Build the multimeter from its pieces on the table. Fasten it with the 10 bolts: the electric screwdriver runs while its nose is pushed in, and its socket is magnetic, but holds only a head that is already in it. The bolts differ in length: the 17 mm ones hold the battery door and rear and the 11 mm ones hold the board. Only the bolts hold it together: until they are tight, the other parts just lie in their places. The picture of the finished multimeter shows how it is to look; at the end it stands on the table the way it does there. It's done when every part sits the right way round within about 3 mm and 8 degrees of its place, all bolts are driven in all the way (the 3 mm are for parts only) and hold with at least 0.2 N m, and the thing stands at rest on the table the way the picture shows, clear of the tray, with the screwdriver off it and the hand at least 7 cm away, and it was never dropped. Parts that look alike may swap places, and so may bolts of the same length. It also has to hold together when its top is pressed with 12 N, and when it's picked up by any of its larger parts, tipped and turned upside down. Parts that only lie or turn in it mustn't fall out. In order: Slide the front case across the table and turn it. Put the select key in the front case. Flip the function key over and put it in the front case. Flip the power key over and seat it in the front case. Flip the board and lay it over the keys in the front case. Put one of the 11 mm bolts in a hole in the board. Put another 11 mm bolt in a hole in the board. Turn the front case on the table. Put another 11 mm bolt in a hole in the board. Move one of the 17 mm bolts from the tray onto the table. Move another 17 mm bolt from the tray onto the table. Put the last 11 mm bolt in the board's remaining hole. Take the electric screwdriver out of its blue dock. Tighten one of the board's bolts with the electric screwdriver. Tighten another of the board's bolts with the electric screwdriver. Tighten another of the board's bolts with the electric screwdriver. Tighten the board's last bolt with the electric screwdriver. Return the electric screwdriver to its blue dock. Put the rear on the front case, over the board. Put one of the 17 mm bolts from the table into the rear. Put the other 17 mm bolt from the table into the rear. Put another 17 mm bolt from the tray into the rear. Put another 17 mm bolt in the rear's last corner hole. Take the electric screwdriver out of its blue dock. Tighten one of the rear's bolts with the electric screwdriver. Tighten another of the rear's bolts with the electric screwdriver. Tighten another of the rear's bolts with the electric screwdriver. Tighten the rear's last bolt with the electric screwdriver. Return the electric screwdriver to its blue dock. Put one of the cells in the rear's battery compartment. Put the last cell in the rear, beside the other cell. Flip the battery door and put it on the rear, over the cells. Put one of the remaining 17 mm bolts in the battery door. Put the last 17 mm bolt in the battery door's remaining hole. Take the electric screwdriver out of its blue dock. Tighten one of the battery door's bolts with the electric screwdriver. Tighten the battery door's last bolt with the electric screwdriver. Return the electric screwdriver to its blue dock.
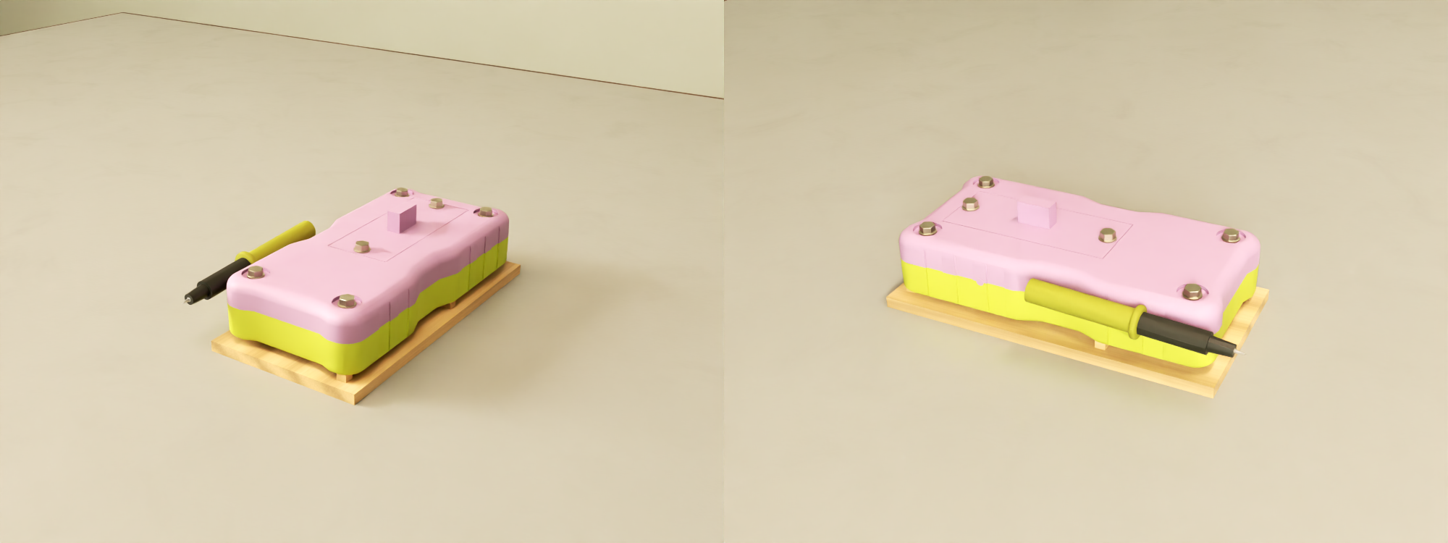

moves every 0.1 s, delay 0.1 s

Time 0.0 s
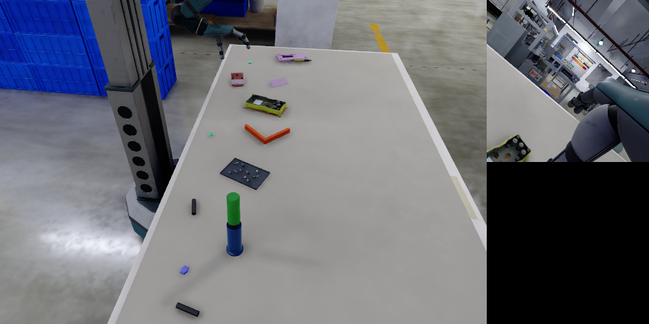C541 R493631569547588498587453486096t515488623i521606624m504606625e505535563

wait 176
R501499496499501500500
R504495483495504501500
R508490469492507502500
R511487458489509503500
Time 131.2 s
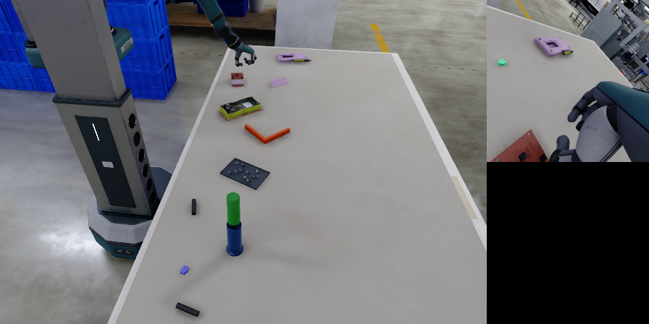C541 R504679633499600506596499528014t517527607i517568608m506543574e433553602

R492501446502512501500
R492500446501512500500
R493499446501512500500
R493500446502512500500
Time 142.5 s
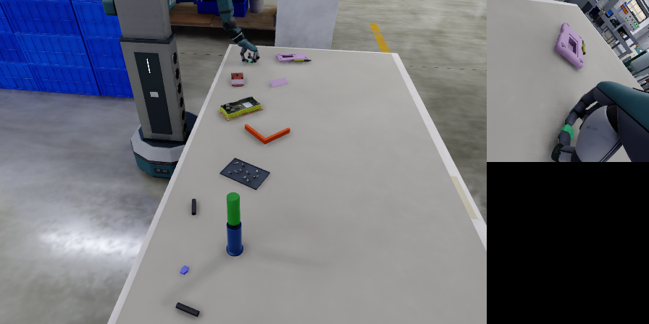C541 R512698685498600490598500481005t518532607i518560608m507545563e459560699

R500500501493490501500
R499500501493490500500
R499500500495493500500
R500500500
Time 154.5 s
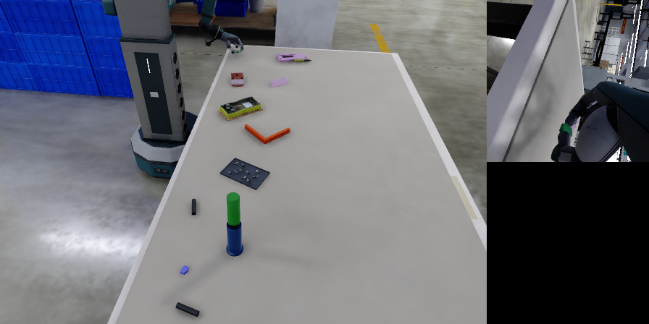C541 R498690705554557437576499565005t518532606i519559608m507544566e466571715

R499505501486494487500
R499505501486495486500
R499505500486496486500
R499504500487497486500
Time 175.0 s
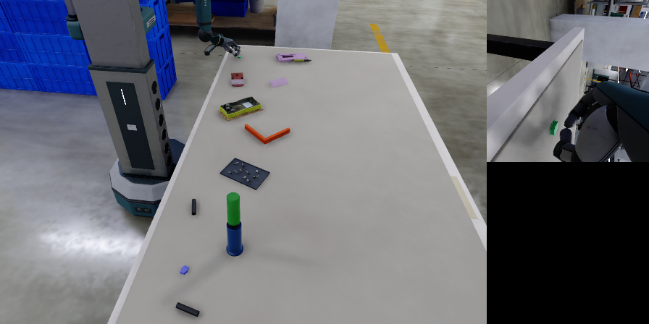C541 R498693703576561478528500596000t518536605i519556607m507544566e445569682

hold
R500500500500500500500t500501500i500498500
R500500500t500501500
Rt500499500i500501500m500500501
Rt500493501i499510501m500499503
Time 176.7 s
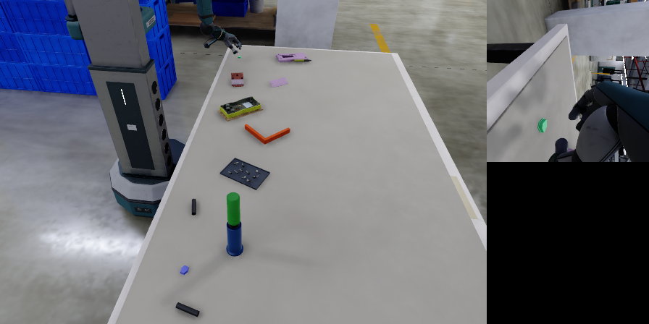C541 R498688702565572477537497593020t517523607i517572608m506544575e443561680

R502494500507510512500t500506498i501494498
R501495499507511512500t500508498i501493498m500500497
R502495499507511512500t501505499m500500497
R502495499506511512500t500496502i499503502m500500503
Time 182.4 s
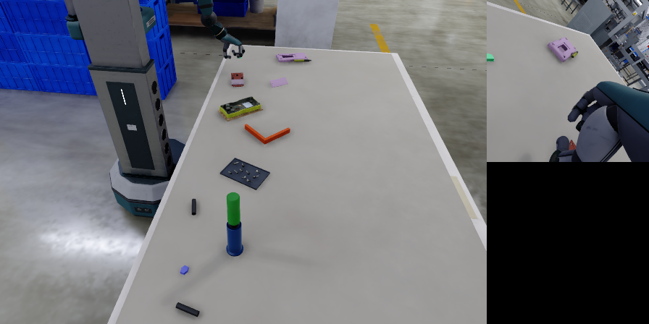C541 R490679654502600495599499512015t517526607i517568608m506544574e441540648

R495501461504515501500
R496500472503511501500
R498500486
R500500495
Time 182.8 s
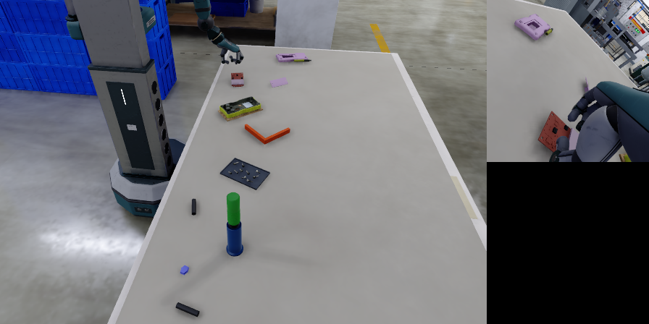C541 R488679640500600502600500491015t517526607i517569608m506544574e440540639

hold
hold
B501500500
B509500500
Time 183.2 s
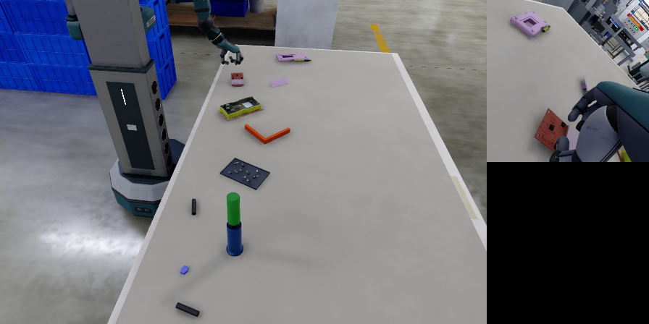C541 R488679638500600501600500490015t517526607i517569608m506544574e440540638

B521500500
B535500501
B547500501
R500500501 B556500501
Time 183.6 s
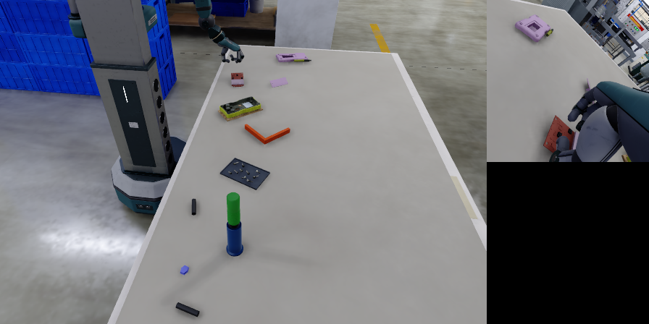C541 R489679646500600501600500490015t517526607i517569608m506544574e441540646

B562500501
B565500501
B565500501
B562500501
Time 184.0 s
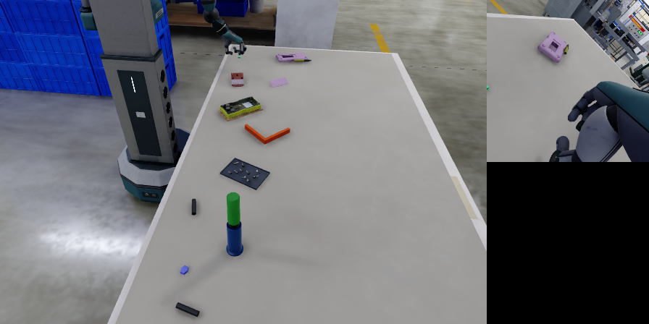C541 R493679671500600501600500491015t517526607i517569608m506544574e445540671

B556500500
B547500500
B535500500
B522500501
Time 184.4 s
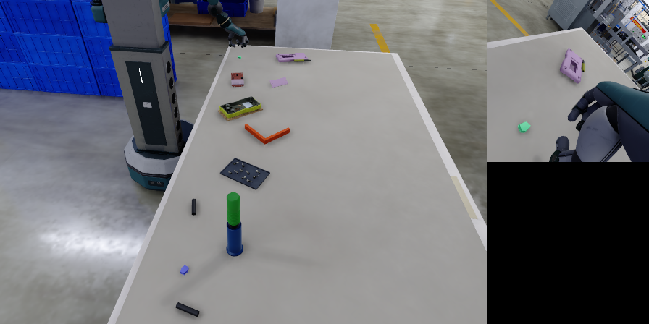C541 R496679692500600501600500491015t517526607i517569608m506544574e449540694

B509500500
hold
hold
hold
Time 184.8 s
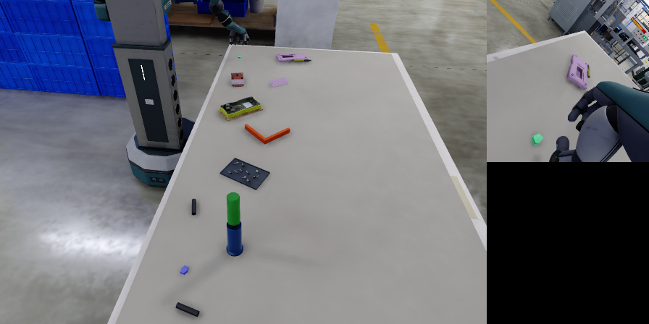C541 R497679700500600501600500491015t517526607i517569608m506544574e449540700

hold
hold
hold
hold
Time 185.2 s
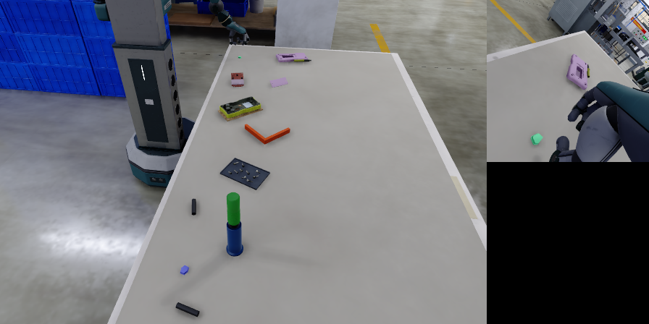C541 R497679700500600501600500491015t517526607i517569608m506544574e449540699

hold
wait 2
R500503500
R500509499
R500513499
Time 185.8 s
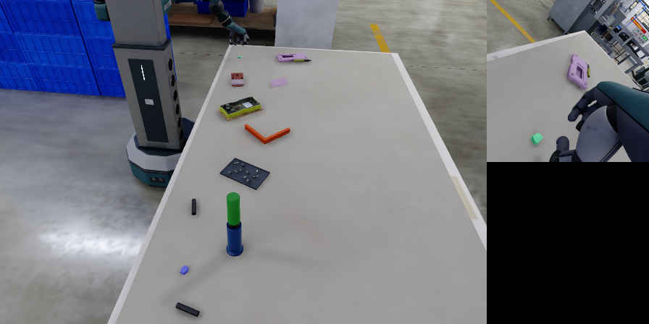C541 R497679700500600501600500491015t517526607i517569608m506544574e450540699

R499514499
R499511499
R500506499
hold
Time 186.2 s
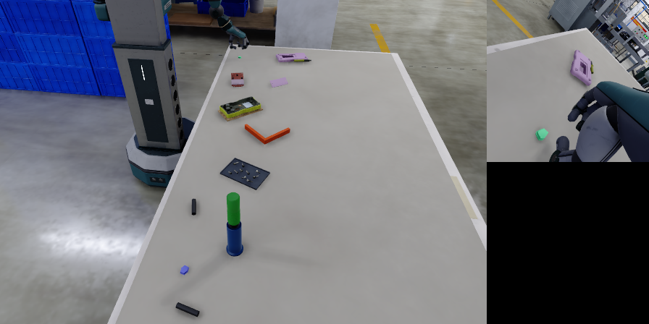C541 R497685699500600501600500491015t517526607i517569608m506544574e453545699

hold
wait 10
R500505501501501500500
R500514503502503500500
R500522505503504500500
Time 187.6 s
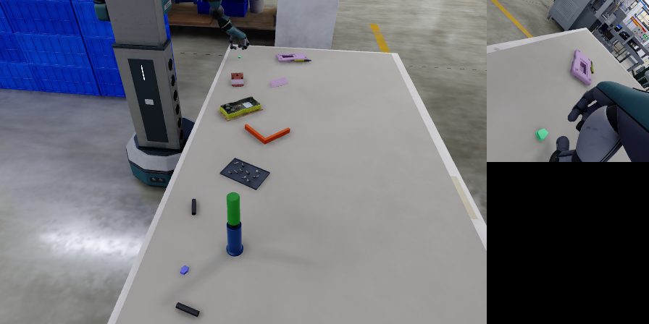C541 R497685699500600501600500491015t517526607i517569608m506544574e453546699

R500526507504504499500
R500524506503503499500
R499519503
R499512501
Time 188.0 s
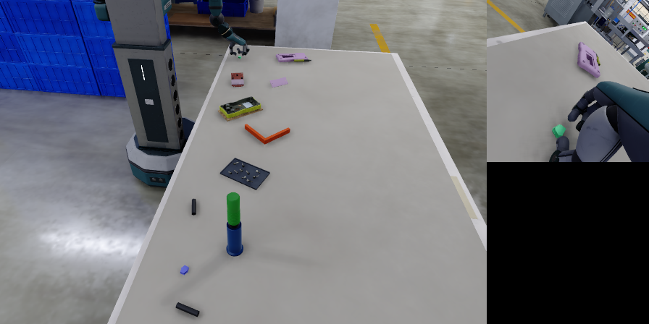C541 R497695702500600506599500485015t517526607i517569608m506544574e458555700

hold
R500501500
Rt501505500i501495500
hold
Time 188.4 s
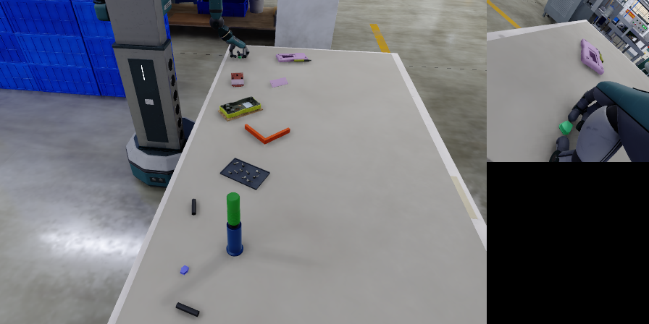C541 R497698702501600507599500485015t517526607i517569608m506544574e459558700

Ri501495500
Ri500495500
Ri500495500
Rt500502500i500495500
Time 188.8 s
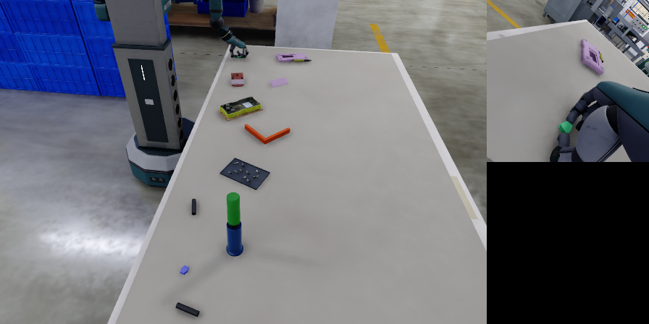C541 R497698702501600507599500485008t517530607i518563608m506544574e459558700

Rt500503500i501495500
Rt500501499i500498499
Rt500504497i501495497m500500498
Rt501508495i502493495m500500497
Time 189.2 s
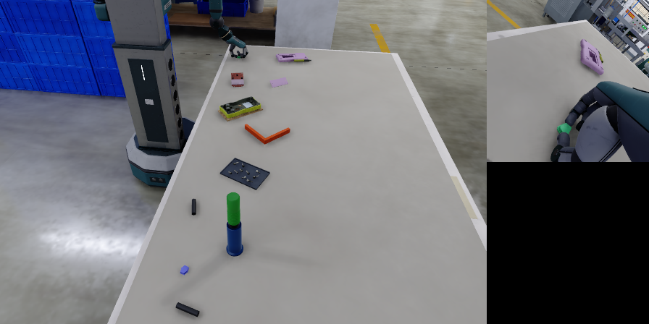C541 R497698702501600507599500485006t518531607i518560609m506543574e459558700

Ri502492496m500500497
Rt500509496i501490495m500500497
Rt500508497i501491496m500500497
R500496500499499500500t499506497i501492496m500500497
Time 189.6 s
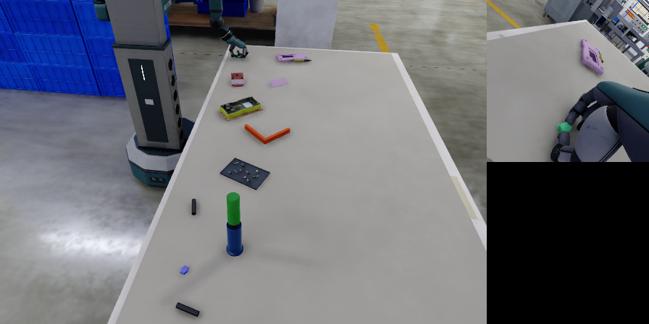C541 R497698702501600507599500485005t518532607i518560608m506544570e459558700

R500491500498497500500t499505497i501493497m500500497
R501490501495492500500i501494497m500500497
R501493501492488500500t500504497m500500497
R500496501489485500500t500503498i501495497m500500497
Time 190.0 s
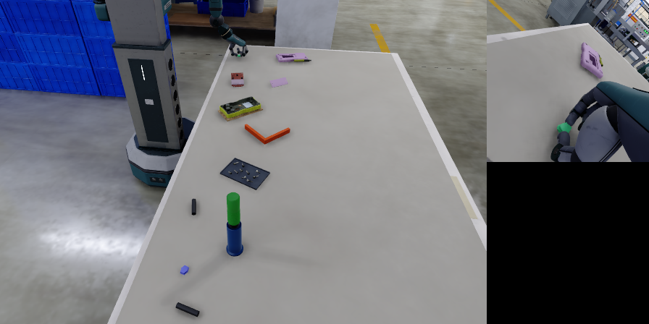C541 R497696702501600503600500490005t518532607i518560609m507544567e458555700

R500497501489484500500m500501498
R500497501489484499500t499503498
R500497501489484497500m500501500
R500498501489484496500i501495498m500500501
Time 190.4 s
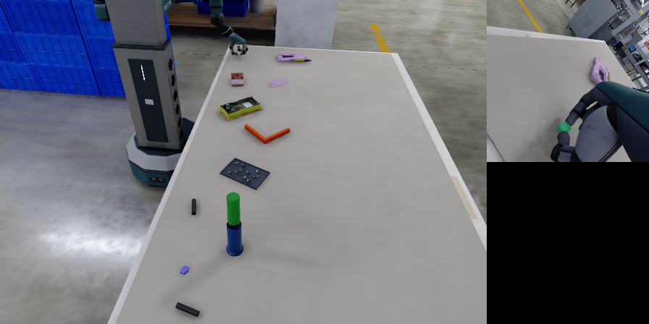C541 R497694702501599489600500510005t518532607i518560608m507544564e458554701

R500499501488485496500
R499500502488485496500m500500501
R499499502488485496500t499502498m500500501
R499499501488485495500
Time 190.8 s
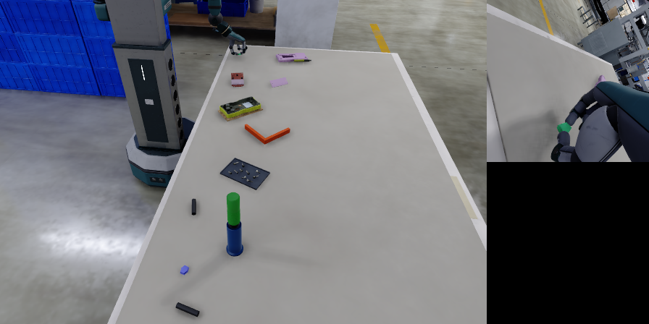C541 R497693701510596474595498532006t518532607i518560609m506544564e458555703

R499500501488486495500
R499500501488486494500t499502499m500500501
R499500501488487492500
R498500501488488490500
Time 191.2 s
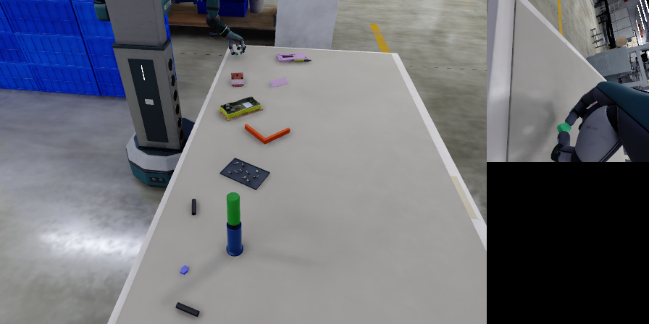C541 R498693702526588460585500553006t518532607i518560609m506544565e459557704

R498501501488488489500
R499501501487489489500
R498501501487490489500
R498501500488491488500
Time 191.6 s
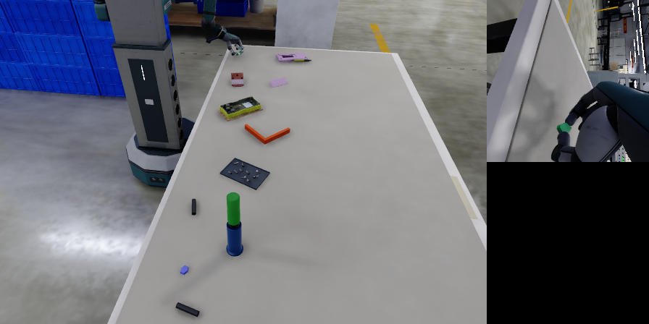C541 R498692702545574451574499567006t518532607i518560609m506545566e461563706

R498501500488492487500
R498501500488492486500
R499501501488493485500
R499502501488494485500t500503499
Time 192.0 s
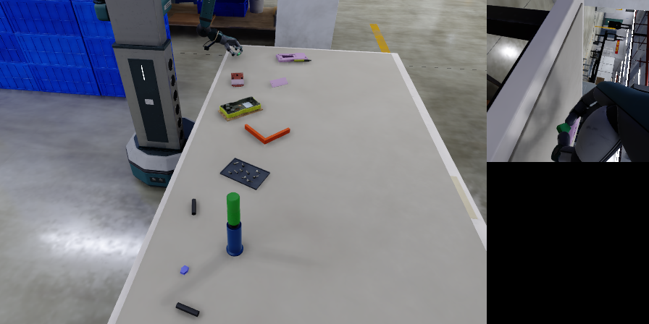C541 R498692702563556446565499576004t517532607i519557608m506545566e464572707

R499502500488495485500i500498500
R500499500502501502500t501502499
Rt501502499
Ri500498500
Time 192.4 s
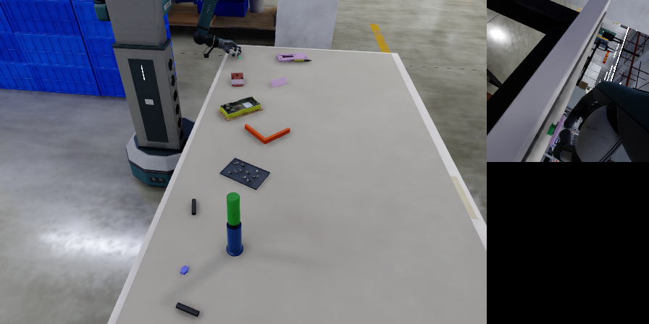C541 R498692702572541444561499579000t518535605i519554607m506545566e465581708

R500501500t500502500
hold
R500500500i500498499
Ri500499500
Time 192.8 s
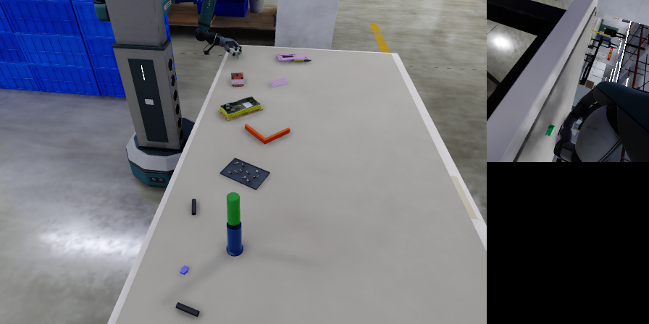C541 R498692702570546445562499578000t518537605i519553607m506545566e464578707

Rt499495502i499506501m500500502
Rt499489502i498515501
Rt499485501i498519501m500498505
Rt499490500m500499505
Rt499493501m500500506
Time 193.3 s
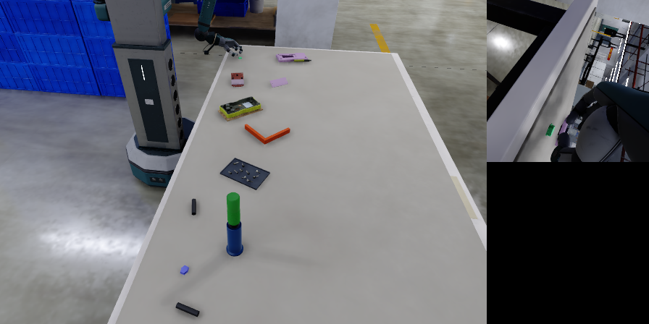C541 R498692702570546445562499578012t517528607i517566608m507544569e464578707

Rt500497500
hold
R500497500501500501500
R500490500503502502500
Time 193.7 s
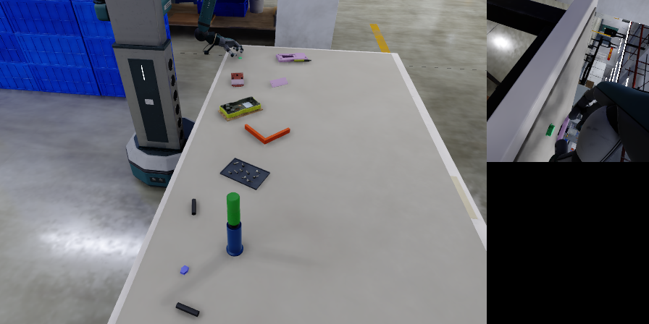C541 R498692702570546445562499578022t517521607i517572608m507544575e464578707

R500485499507503503500t500501500
R500488498511506505500
R500493498514507506500i500499500
R501496498515508506500
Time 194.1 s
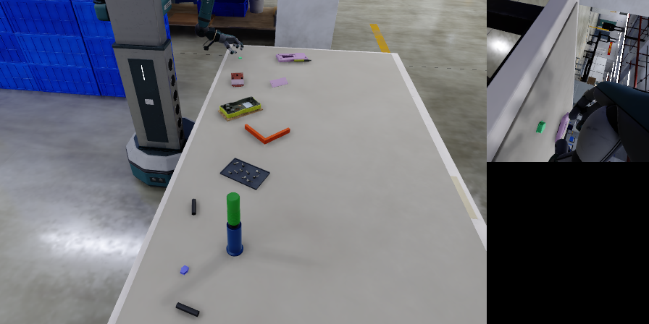C541 R498688702565554446566495575021t517522607i517572608m507544575e463570707

R500497498515509507500t500501500
R500497498515509507500
R500497498514509507500i500499500
R501497498514510506500
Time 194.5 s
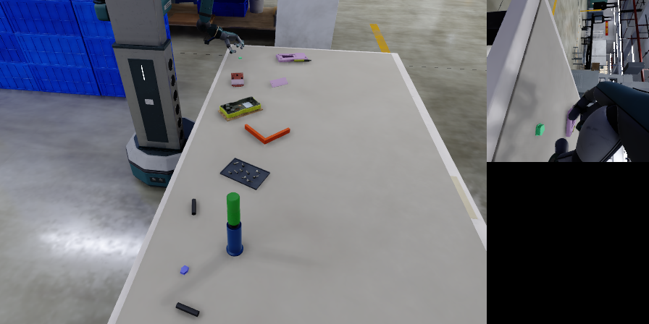C541 R497687701553570453576486564020t517522607i517572608m507544575e461563705

R500497498514510506500i500499499
R500497497514511506500t500501500
R500497497514511507500i500499500
R501497498514511507500t500502499i500497499m500500498
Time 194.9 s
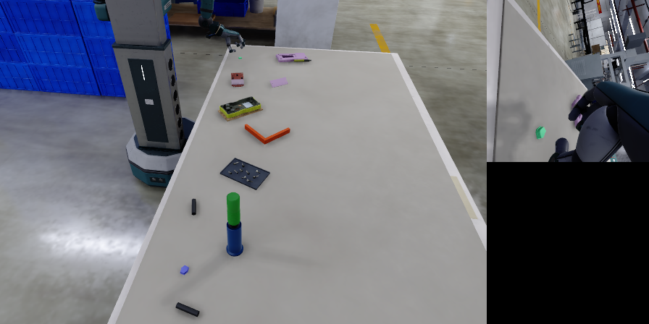C541 R497686700540583462585481549019t517523607i517570607m507544575e459558703

R501497498513511506500t500504499i500495499m500500497
R500498498513512506500t500501500i500500501m499500500
R500498497513512506500m500500501
R500497497513512505500
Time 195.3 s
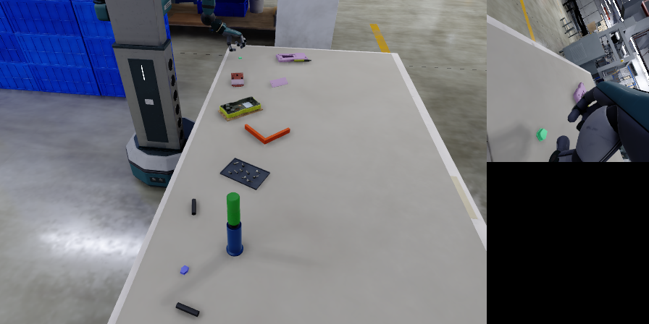C541 R497686700527593474594482530014t517526606i517567607m506544573e457552702

R501497497512512505500m500500501
R500498497512513506500
R500498497512513506500i500499500
R500498497512513505500
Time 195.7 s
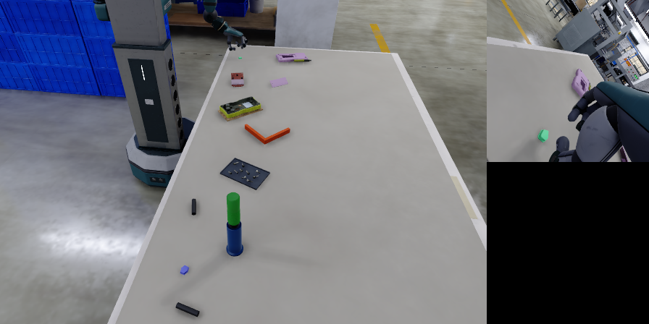C541 R496685699515598487599486510016t517525606i517569608m506544574e455549700

R500498497511513505500t500501500
R500498497511514506500
R500498497511513505500
R500499497509512504500
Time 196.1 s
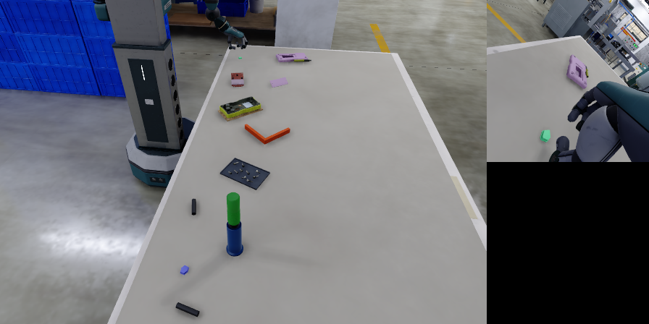C541 R496684699507600502599494488015t517526606i517568608m506544574e453546698

R500499498506509503500
R500499499503504502500
hold
hold
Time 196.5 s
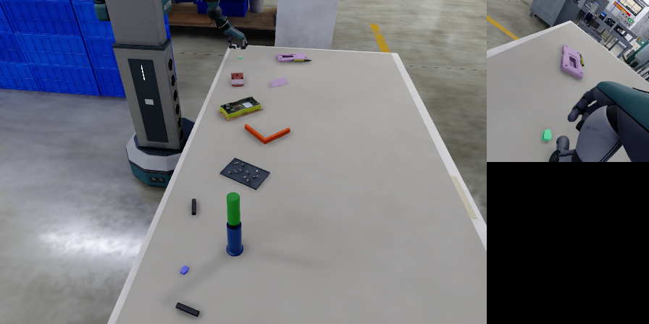C541 R496684699503599511597500476015t517526606i517568608m506544574e452545698

R500500499500500500500
hold
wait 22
R501500508500498500500
R504500522499494500500
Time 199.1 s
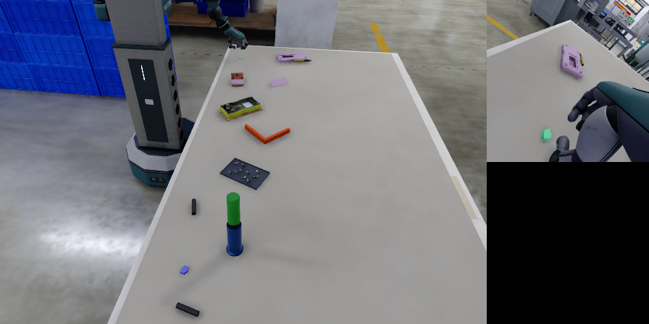C541 R496684699503599511597500476015t517526606i517568608m506544574e452545697

R507500536499490500500
R508500546498487500500
R509500551498485500500
R509500552498485500500
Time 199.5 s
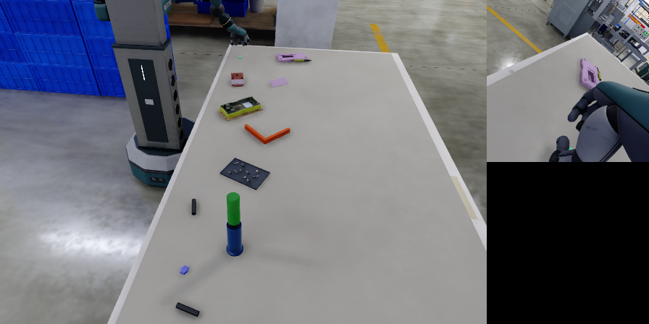C541 R499684713501600509600500491015t517526606i517568608m506544574e453545705

R509500553499486500500
R509500553499487500500
R509500553499487500500
R509499553498487500500
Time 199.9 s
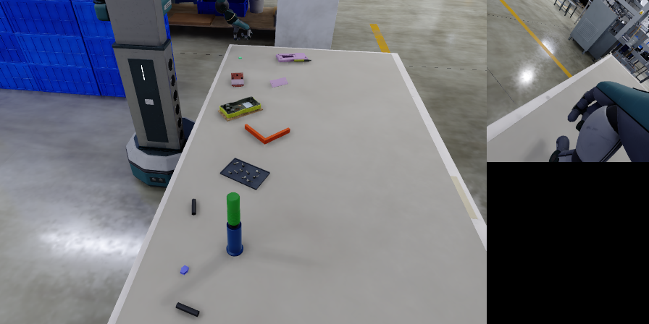C541 R502684732500600507600500509015t517526606i517568608m506544574e453546718

R509499553498487499500
R508500553499488499500
R508500553499488499500
R509500553499488499500
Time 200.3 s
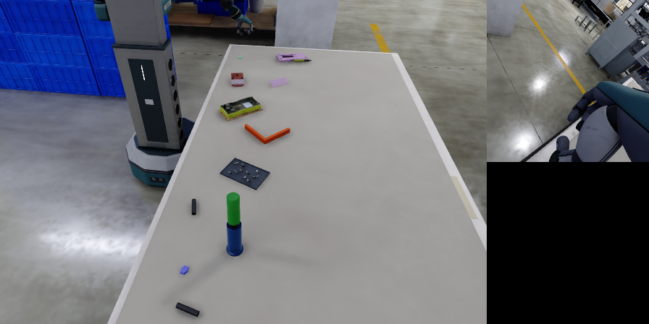C541 R507684755499600504596500529015t517526606i517568608m506544574e451549729

R508500552499489500500
R508500552499490500500
R508499552499490499500
R508499552499490499500
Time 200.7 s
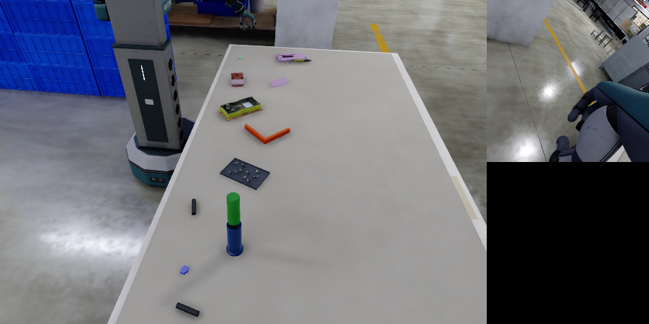C541 R511684776499600501590501544015t517526606i517568608m506544574e449554739

R508499551499490499500
R507499548499491499500
R505500535499494499500
R502500517500497499500
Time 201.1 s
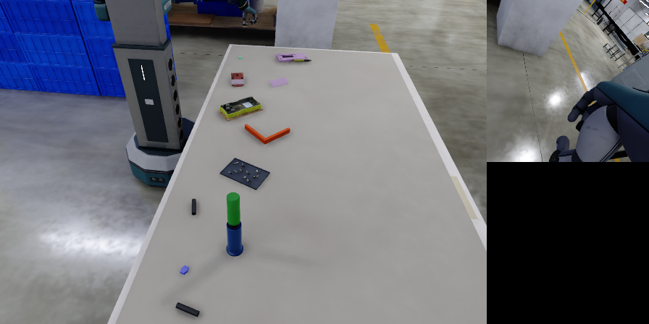C541 R515684796500600499583501555015t517526606i517568608m506544574e448560748

R500499505
hold
hold
B499500500
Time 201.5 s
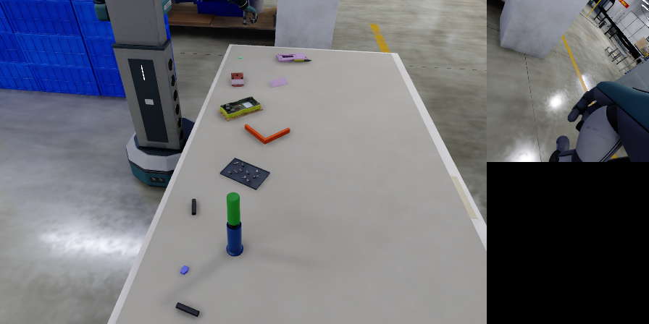C541 R515684799500600499582500557015t517526606i517568608m506544574e447562749

B494500500
B485500500
B475500500
B465500500
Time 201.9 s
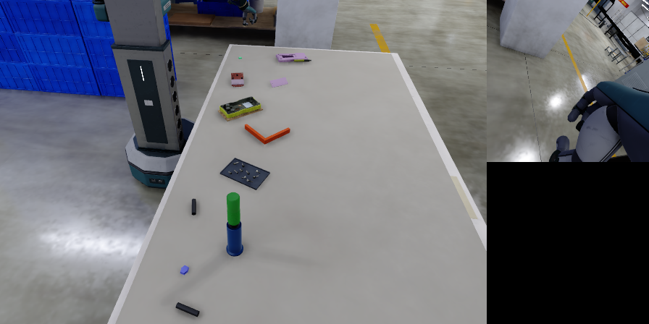C541 R514684795501600499582500557015t517526606i517568608m506544574e447562747

B456500500
B448500500
B441500500
B436500500
